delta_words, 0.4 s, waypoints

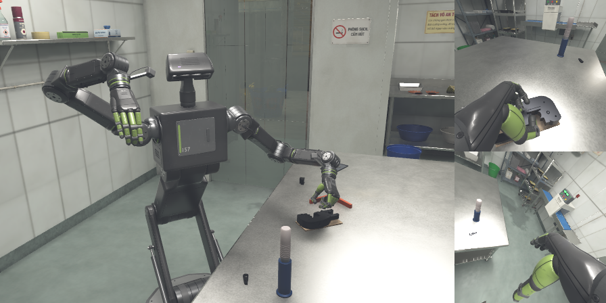R -280 278 1071, -1 100 0, 44 1 -90, 96, tips 15 -12 123, 21 106 124, 4 106 125, -13 107 122, -28 104 102. L 346 679 1401, -56 81 -18, -35 -2 94, 14, tips 17 -26 106, 18 -68 107, 7 -43 75, -10 -40 66, -21 -39 60. Base. Camera 749, -1 30 95, 100 2 0

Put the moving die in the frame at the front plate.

R left 3 up 2 away 6 tipaway 0 L left 3 up 2 away 4 tipaway 0 open 1t500500500i500500500m500500500r500500500l500500499 B437482611
